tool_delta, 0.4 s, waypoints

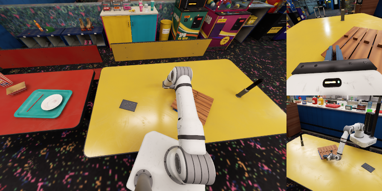R 430 734 614, 96 27 7, 7 1 -100, 10. Base. Head 22 55. Camera 785, 0 82 57, 100 0 0

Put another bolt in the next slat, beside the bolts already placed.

R508527354496466532503 B500500500 E500500
